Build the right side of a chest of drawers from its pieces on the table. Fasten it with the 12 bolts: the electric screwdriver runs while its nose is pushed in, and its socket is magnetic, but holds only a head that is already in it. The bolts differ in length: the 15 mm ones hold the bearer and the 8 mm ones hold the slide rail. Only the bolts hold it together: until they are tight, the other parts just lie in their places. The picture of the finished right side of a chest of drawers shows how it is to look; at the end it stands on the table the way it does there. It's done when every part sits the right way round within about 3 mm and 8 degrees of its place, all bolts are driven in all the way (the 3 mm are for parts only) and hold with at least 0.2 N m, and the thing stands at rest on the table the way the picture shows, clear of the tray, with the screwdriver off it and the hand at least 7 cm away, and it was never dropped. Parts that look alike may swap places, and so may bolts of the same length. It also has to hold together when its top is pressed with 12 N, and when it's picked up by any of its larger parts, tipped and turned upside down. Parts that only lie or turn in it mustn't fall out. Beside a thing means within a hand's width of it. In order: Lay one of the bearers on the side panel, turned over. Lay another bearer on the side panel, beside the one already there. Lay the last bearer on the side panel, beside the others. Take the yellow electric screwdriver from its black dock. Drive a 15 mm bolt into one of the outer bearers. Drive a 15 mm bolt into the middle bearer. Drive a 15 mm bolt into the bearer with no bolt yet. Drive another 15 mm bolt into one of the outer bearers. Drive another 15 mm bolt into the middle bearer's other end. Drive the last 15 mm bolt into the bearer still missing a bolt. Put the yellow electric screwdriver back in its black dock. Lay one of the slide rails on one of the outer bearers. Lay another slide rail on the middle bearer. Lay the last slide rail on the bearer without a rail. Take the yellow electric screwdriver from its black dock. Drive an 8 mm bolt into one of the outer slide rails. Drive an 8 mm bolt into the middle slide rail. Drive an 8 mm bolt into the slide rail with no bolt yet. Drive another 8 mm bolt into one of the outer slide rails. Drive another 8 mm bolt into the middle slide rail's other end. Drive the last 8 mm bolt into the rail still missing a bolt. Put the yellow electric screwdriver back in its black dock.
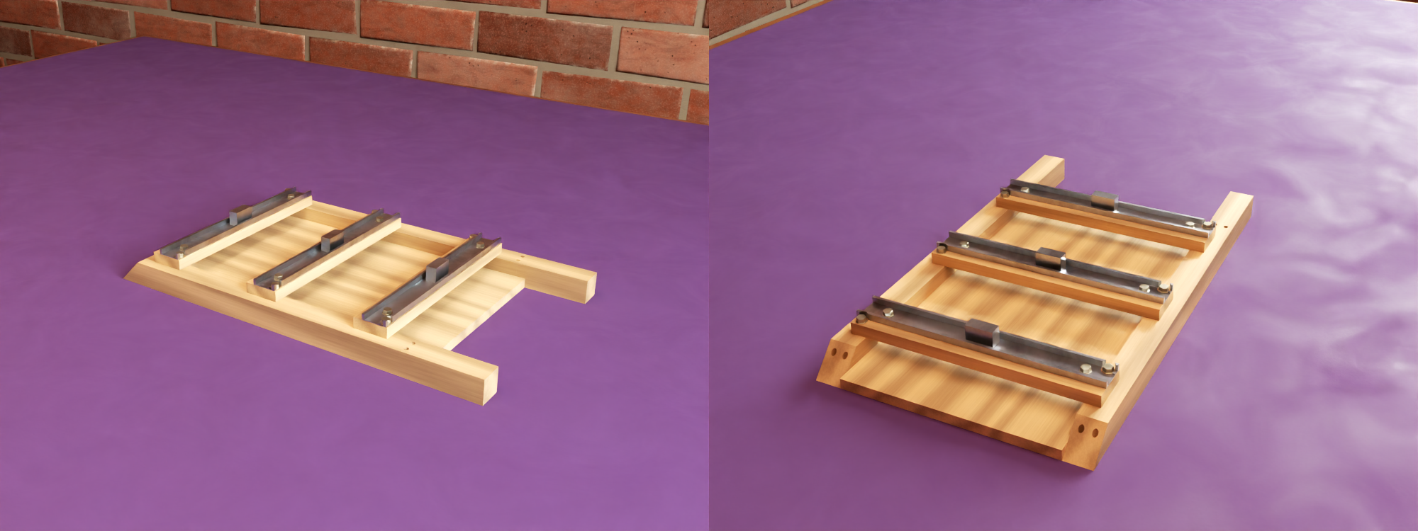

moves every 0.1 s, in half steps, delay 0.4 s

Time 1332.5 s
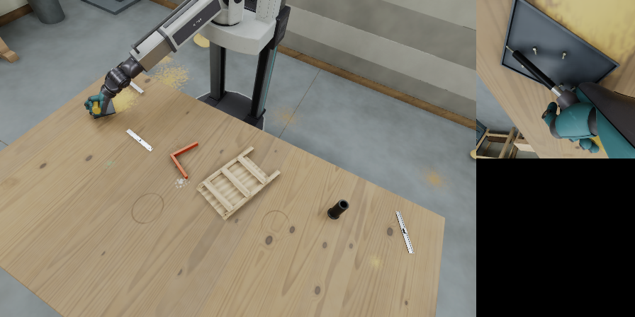C557 R345721453406503467510597479000t536565601i519532574m505529574r492526568l480528567e408683487

R500500500i501499493
hold
R500500500500500498500
hold
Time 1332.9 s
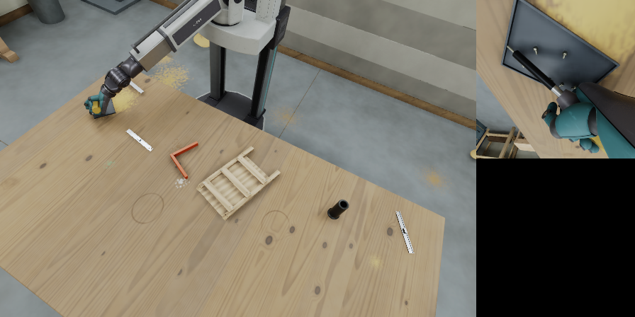C557 R345721454406503467510597479000t536565601i519532574m505529574r491526568l480528567e408682487

hold
Rr500501490
hold
hold
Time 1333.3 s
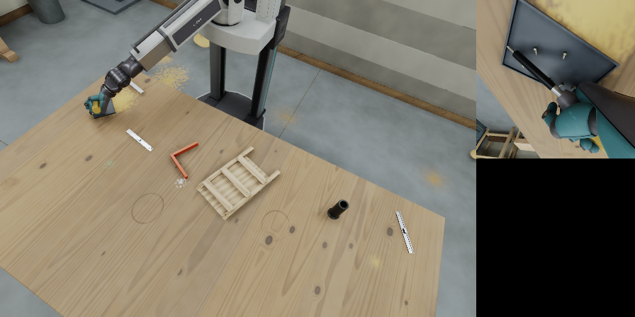C557 R345721454406503467510597479000t536565601i519532574m505529574r491526568l480528567e408682487

Ri500499493
R502488494
R505470488
R505456490
R502448496r501500490
R498446498
R498446498i501499494
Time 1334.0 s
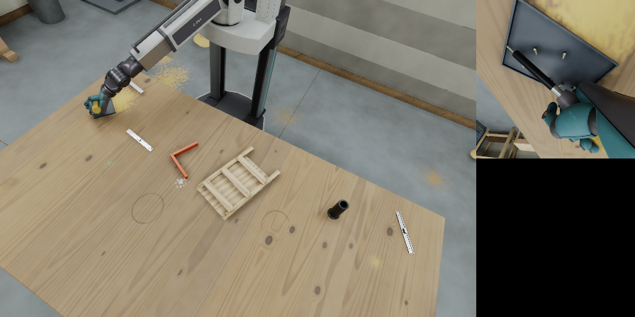C557 R345719453406503467511597479000t536565601i519532573m505529574r491526568l480528567e409680487

R498464500
Rt498503499
Rr500501491
hold
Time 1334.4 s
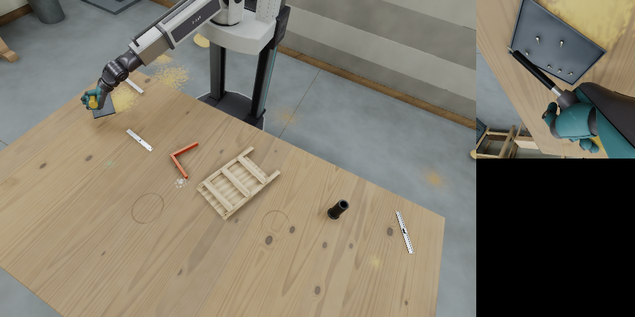C557 R345709452406503466511597479000t536565601i519532573m505529574r492526568l480528567e409671487

hold
Ri502499494
hold
hold
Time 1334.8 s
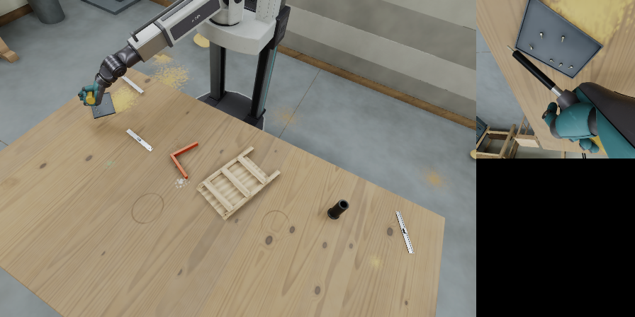C557 R345706452406503466511597479000t536565602i519532573m505529574r492526568l480528567e409669487

Rr499501491
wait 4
Rt499502498
hold
Ri501499494
hold
hold
Rr500502491
Rt498502500
hold
hold
hold
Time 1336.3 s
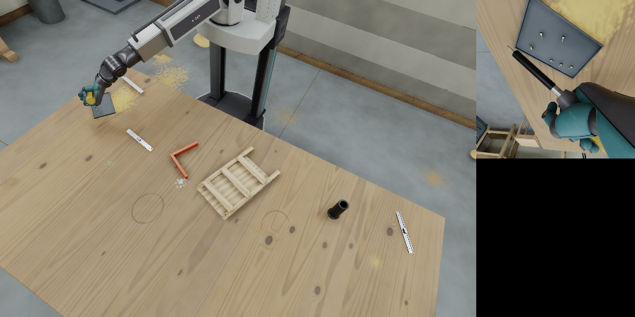C557 R345706452406503466510597479000t536565601i519531574m505529574r492526568l480528567e409670487

Ri500499493
hold
hold
hold
hold
Rt498503498
hold
hold
hold
Ri501499494
Rr500501490
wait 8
Ri502499494
hold
hold
hold
hold
hold
hold
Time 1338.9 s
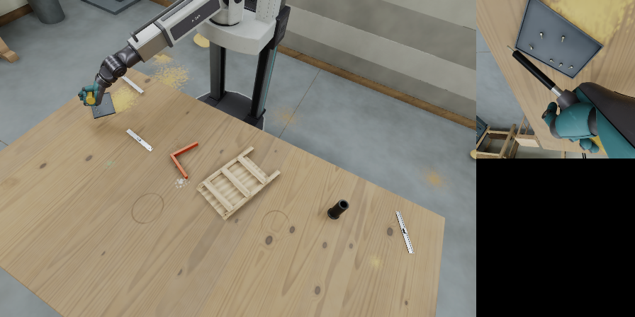C557 R345706452406503466510597479000t536565601i519531574m505529574r492526568l480528567e409670487

Ri501499494r501501490
hold
hold
hold
hold
Rr500500490
hold
hold
Rr499501490
hold
Ri500499493
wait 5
Ri501499494
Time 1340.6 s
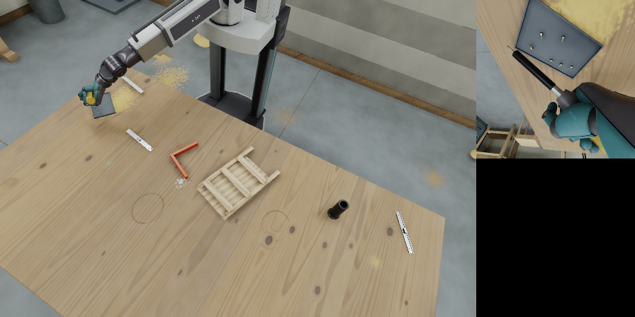C557 R345706452406503466510597479000t536565602i519531573m505529574r491526568l480528567e409670487

Rr500501491
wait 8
Ri502499494l503501486
hold
hold
Rr500502491
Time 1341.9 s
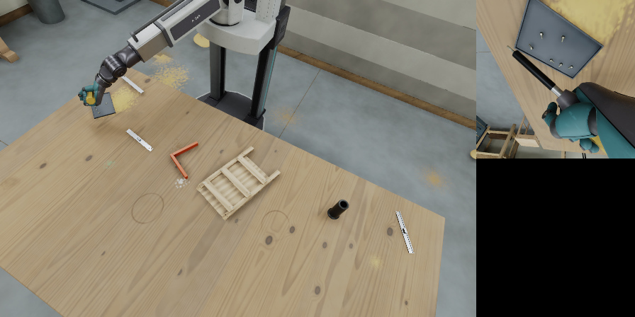C557 R345706452406503466510597479000t536565602i519531574m505529574r492526568l480528567e409670487

hold
hold
Ri501499494
hold
hold
Rl502501486
hold
hold
hold
Rr500501490
hold
hold
hold
Ri500499494
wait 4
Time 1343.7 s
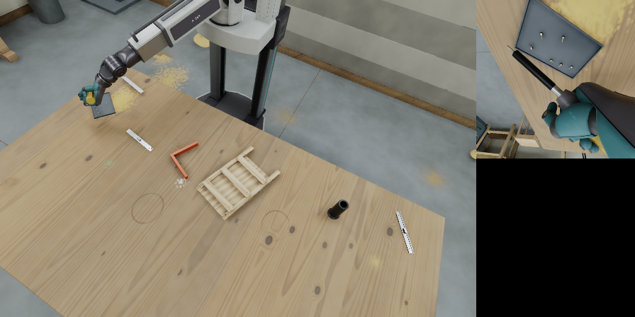C557 R345706452406503466510597479000t536565601i519531574m505529574r492526568l480528567e409670487

Rt499503498
hold
hold
Ri501499494
hold
Rt498503499
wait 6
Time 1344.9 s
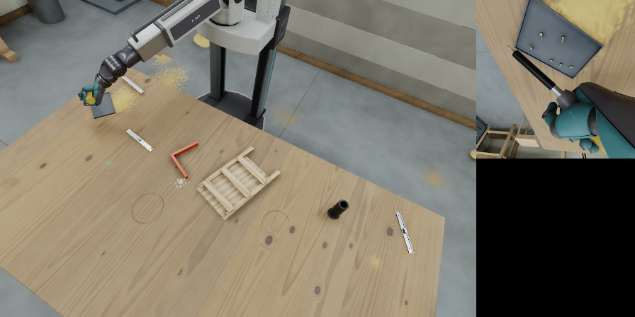C557 R345706452406503466510597479000t536566602i519531574m505529574r492526568l480528567e409670487

hold
Ri502499494
hold
hold
hold
Rr500500490
hold
Rt498502499
Ri501499493
Rr500501490
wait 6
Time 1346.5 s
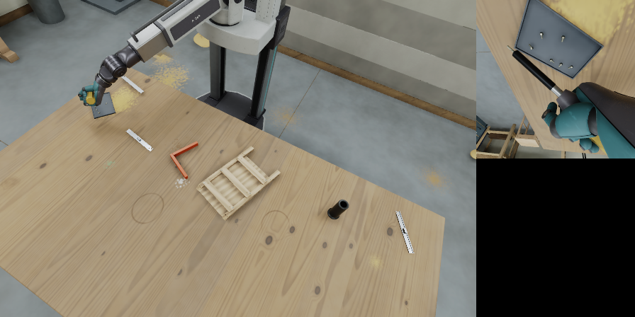C557 R345706452406503466510597479000t536565602i519531574m505529574r492526568l480528567e409670487

Ri500500493
R506498496
R533496488500502494500
R561492478497504490500
R582490471495506488500
R592488466495508486500i501499494
R600486466495510486500
R604484464493510488500
R604484464493510490500
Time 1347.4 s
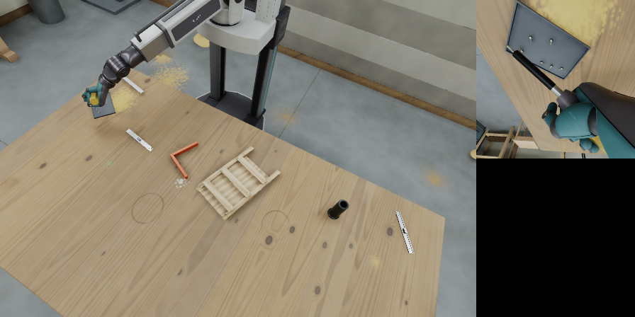C557 R354705449405506468514596477000t536565602i519532573m505529574r492526568l480528567e418667484

R604484462493512490500
R604486462492514492500
R606488460492514494500
R604488462490514495500
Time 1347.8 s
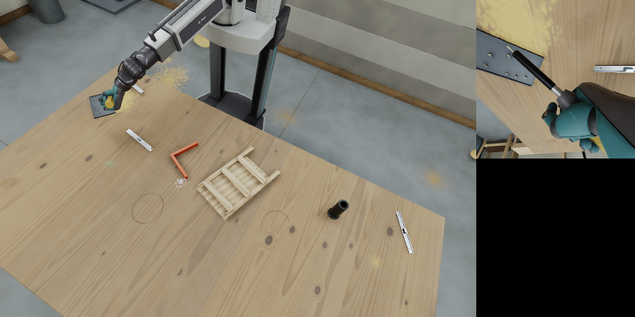C557 R375702443404512474520594472000t536565602i519532573m505529574r492526568l480528567e436662478

R602486464488514497500i502499494
R602486466488514499500
R602488464486514499500
R604490462484514501500
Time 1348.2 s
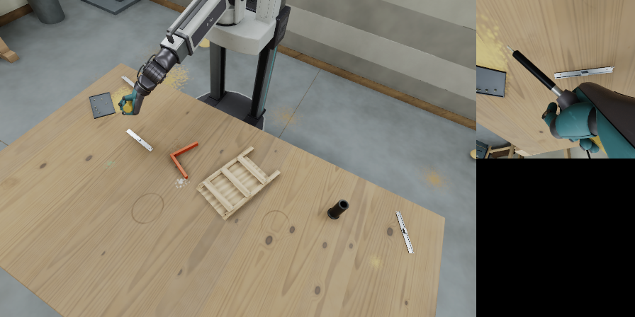C557 R398700435403515483520591464000t536565602i519532573m505529574r492526568l480528567e454659471

R602492464482514501500
R606490464480512501500r499502491
R606488462478512503500
R608490461476512503500
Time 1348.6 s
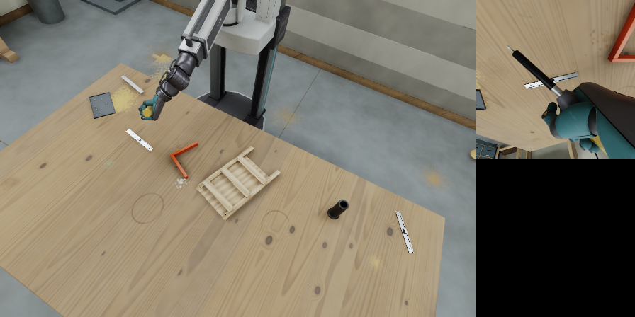C557 R420697428401514492516587454000t536565602i519531574m505529574r492526568l480528567e474659464

R606492462474512504500l502500486
R606488462472510504500i501499494
R606484462468508504500
R602484460466508502500r500501490
